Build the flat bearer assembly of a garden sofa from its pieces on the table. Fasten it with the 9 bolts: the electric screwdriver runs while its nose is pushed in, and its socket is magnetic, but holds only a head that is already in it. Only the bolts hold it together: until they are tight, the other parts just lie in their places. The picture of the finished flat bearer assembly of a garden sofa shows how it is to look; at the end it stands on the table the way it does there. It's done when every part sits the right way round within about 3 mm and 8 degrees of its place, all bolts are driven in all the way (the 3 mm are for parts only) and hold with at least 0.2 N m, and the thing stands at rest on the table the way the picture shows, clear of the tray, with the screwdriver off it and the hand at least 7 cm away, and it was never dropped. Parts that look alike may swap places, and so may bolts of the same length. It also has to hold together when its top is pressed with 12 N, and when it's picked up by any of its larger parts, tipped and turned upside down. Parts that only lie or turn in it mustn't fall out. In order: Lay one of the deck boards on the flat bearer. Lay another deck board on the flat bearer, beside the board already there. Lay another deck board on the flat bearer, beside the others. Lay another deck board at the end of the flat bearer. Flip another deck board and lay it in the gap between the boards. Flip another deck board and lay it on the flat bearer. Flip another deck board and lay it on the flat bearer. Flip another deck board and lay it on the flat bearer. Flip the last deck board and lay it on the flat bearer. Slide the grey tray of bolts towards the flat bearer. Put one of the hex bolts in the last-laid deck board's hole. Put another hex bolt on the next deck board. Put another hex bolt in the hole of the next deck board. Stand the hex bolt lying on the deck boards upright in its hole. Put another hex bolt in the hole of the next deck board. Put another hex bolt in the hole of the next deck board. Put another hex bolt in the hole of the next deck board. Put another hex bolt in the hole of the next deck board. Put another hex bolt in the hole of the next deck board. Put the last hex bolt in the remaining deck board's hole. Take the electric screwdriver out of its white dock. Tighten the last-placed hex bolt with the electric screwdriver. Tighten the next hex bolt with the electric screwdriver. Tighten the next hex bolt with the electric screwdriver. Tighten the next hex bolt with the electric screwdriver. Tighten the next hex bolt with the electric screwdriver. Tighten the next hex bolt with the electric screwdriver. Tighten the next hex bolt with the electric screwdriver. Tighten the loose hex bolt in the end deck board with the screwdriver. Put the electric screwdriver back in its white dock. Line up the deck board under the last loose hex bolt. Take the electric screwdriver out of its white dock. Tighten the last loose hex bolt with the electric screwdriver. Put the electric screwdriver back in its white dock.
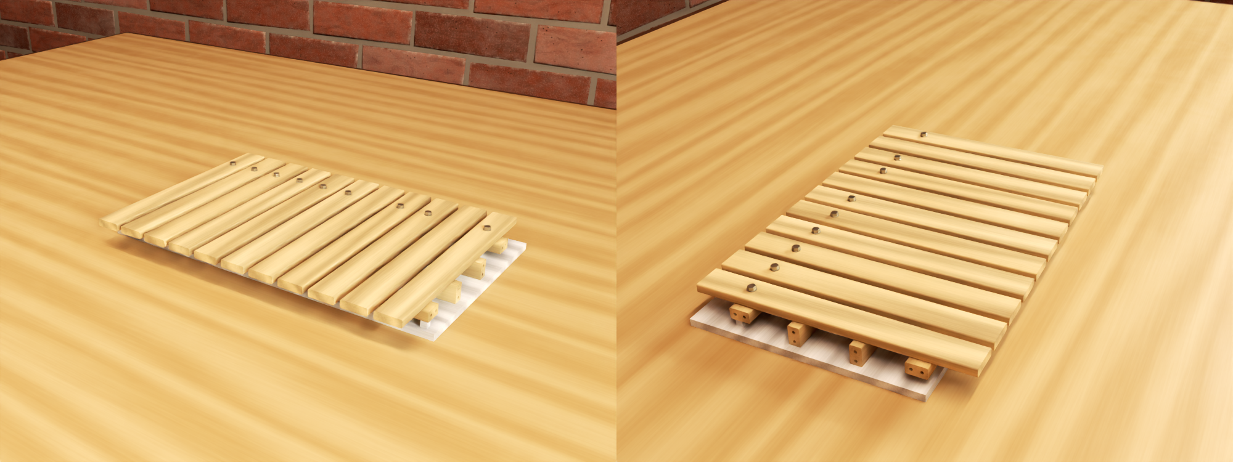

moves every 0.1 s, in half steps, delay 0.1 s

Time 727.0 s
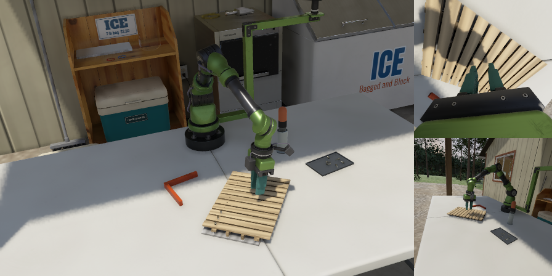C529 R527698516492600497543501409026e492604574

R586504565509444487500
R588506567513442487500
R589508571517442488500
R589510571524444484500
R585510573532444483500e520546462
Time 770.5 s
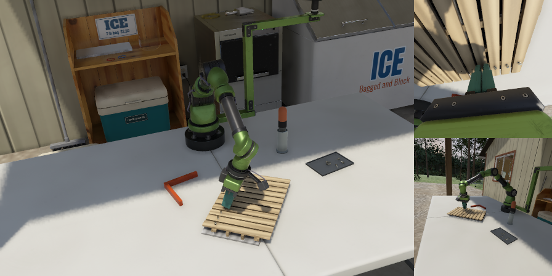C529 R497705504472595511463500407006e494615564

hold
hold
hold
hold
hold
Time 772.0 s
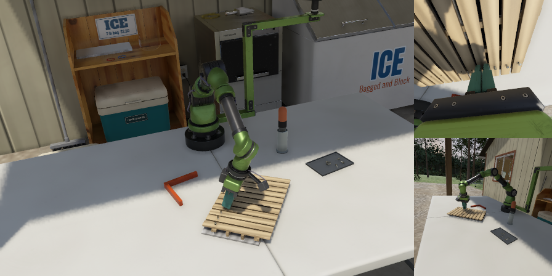C529 R497704504472595511463500407006e494615564

hold
hold
hold
hold
hold
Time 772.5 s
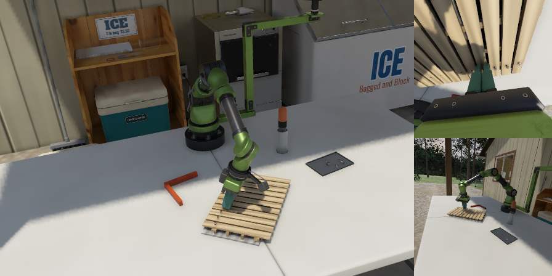C529 R497705504471595512463500407006e494616564

hold
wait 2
R500500500
R500498500
R500496500
hold
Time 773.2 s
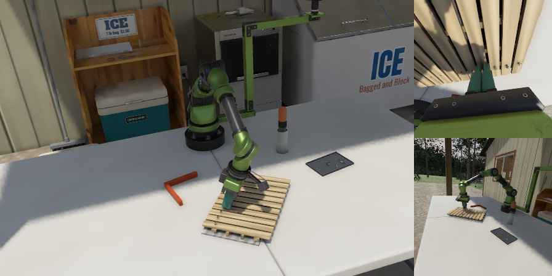C529 R497704504472595511463500407006e494615564

hold
R502502500
R502506500
R500508500
hold
hold
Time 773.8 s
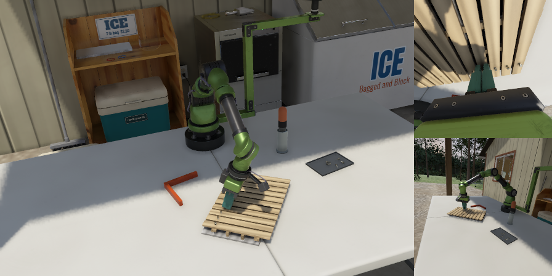C529 R498705504472595511463500407006e494616564

hold
hold
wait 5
R502502500
R500504498
R500504498
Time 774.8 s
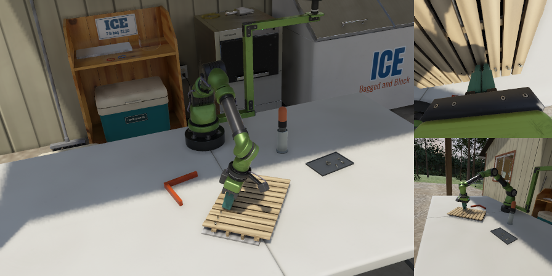C529 R498706504472595511463500407006e494616564

hold
hold
hold
hold
hold
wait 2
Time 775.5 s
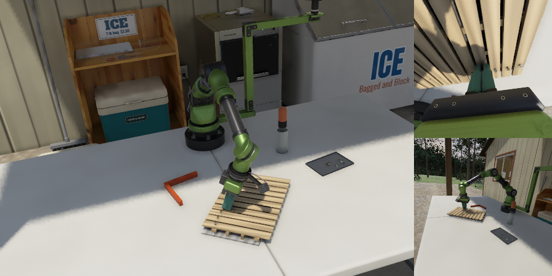C529 R498706504472595512463500407006e495616564

R500500500498500500514
R500500500498500500509
R500500500500500500500
hold
hold
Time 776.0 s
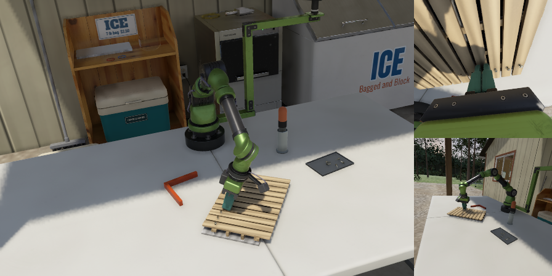C529 R498706503472595511463500407020e495616564

R500500500
hold
hold
hold
hold
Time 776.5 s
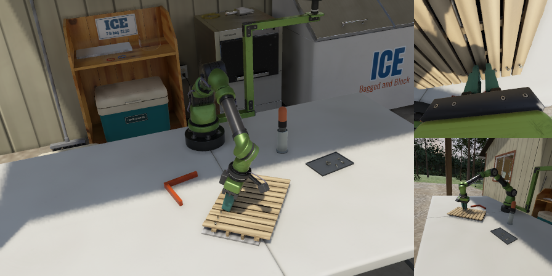C529 R498706503472595511463500407015e495616564

hold
hold
hold
hold
hold
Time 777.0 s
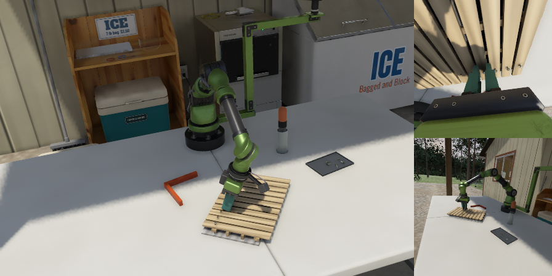C529 R498706503472595511463500407015e495616564

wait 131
R500498500
R500492500e492498501
R504486502500498500511
R513478507500490500500
R530476517502482502500
R550476527502470504500
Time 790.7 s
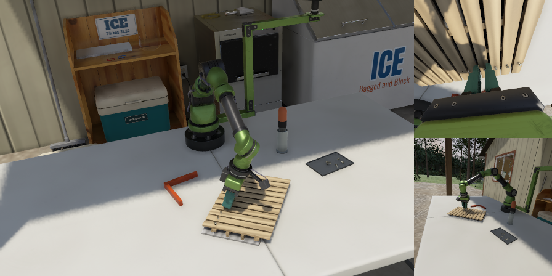C529 R500702505471595510468500405015e495613566

R565480537501460506500
R576486542499452506500
R584492545499448506500
R588492545499446506500
R590492545499446508500
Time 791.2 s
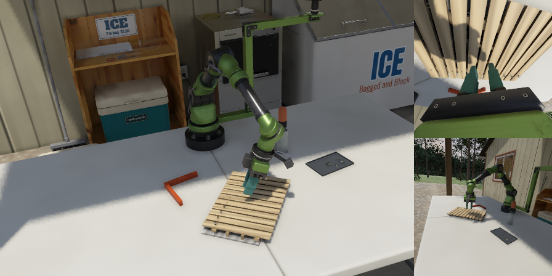C529 R520698516464593496510499400026e504606576

R586494543499446508500e529490527
R586498545499446506500
R586500547497448506500
R590502547495446506500
R592504547495446506500
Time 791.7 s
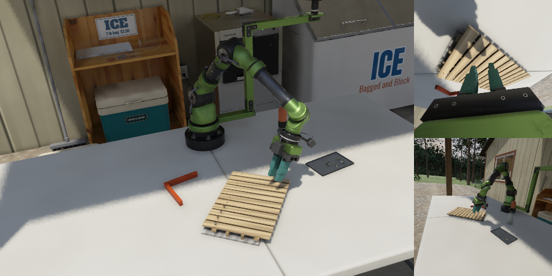C529 R544697528465591476558500418026e513603584

R592506547496446504500
R594508546496446504500
R592510545496448504500
R592512547494446503500e529512515
R594514548494446501500
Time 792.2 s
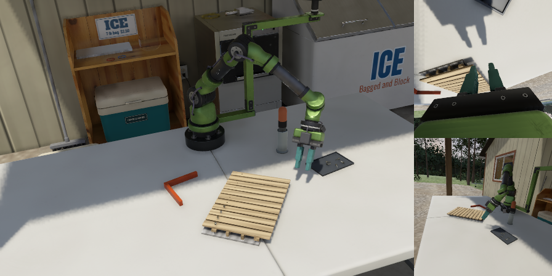C529 R569699541479588457590500457026e522605590

R594514548494448501500
R596516548494446499500
R598516548494446499500
R592518547494448499500
R582518544494454499500
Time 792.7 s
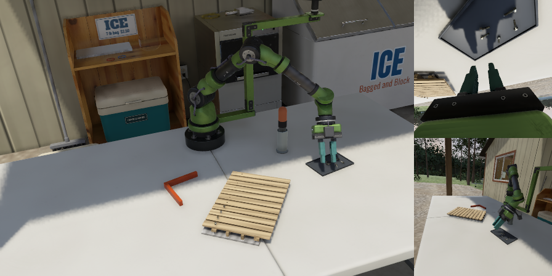C529 R593703553501585447600501503026e529609594

R567514537494464497500
R546510525496474498500
R527506513498484498500
R512504505500492500500
hold
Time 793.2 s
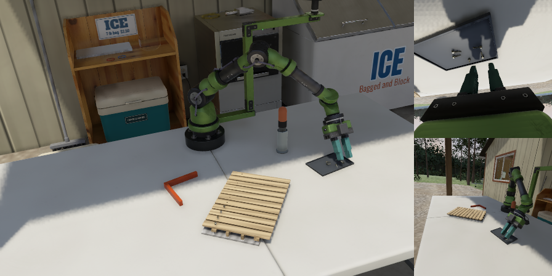C529 R609707562518583447594500533026e535613597

R500500500
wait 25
R500500500500500500485
hold
R500502500
R500506500
R500510502
R500510502
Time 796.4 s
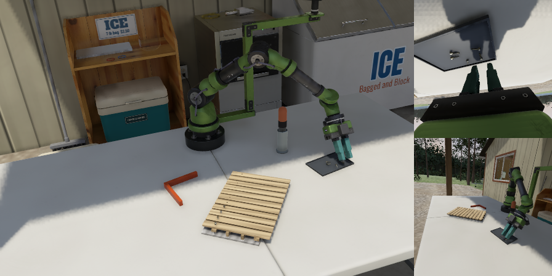C529 R609708562518583447594501534011e535614597

R500510500
R500510500
R500510500
R500510500
R500510502
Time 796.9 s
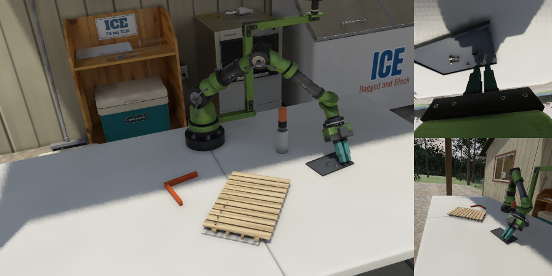C529 R609710562518583447594501534011e536616597

R500506502
R500504500
hold
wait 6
R500500500500498500497
R500500500500498500506
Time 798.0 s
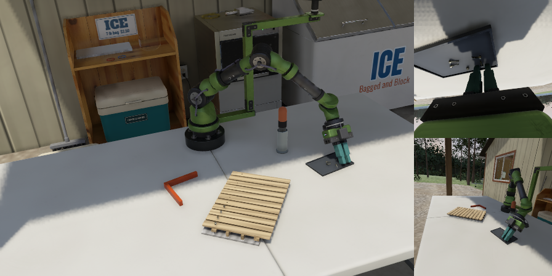C529 R609712562519583447594501534011e537616597

R500500500500500500500
hold
R500500500500500500497
hold
hold
hold
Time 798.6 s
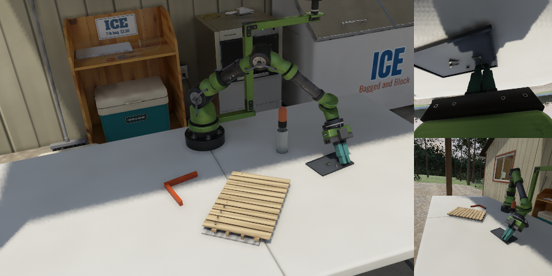C529 R609712562519583447594501535007e537616597

hold
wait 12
R500498500
R500492500
R496484500500506500500
R486478497500512500500
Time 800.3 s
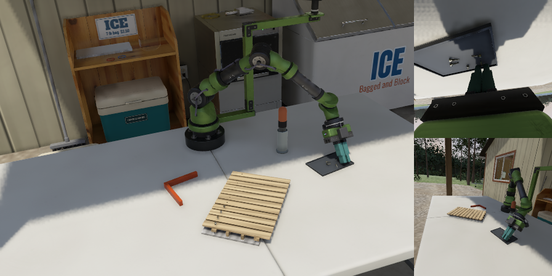C529 R609710562518583447594501533006e536615597

R474476495500524500500
R460478494500538500500e494490503
R448484493500552500500
R439492490500562500500
R440500492500562500500
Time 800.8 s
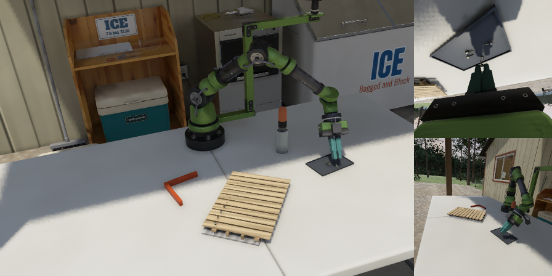C529 R597705560496583444600500494006e535613599

R446510495500554500500
R458516498500542502500
R474518499500528502500
R488516499500514500500
R496514500
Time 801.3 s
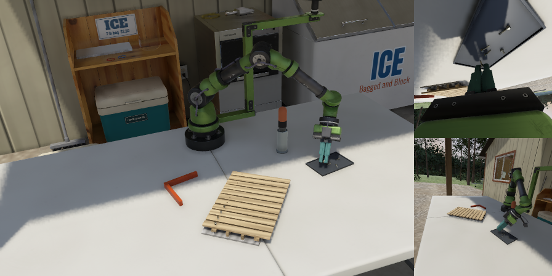C529 R588708560478583448592500461006e537615599

R500512498
R500512500
R500510500
R500508498
hold
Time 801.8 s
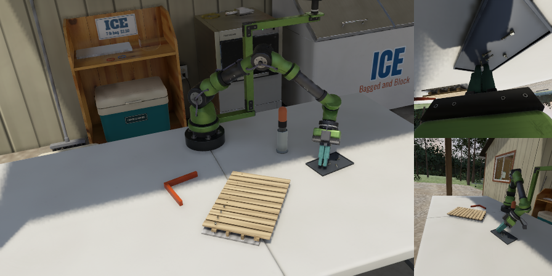C529 R587711559477583449592500460006e538617598

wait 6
R500500500500500500506
hold
hold
hold
hold
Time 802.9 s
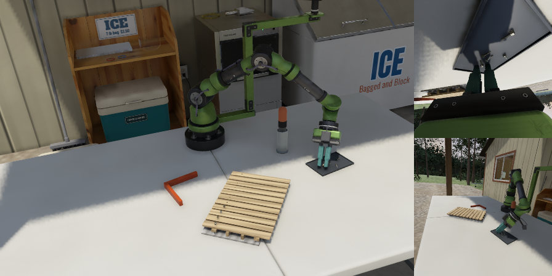C529 R587712559478583448592500460012e538617598

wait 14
R500494500
R500488502502500498514
R500484502509500495500
R500482502519500492500
R500486502533500487500
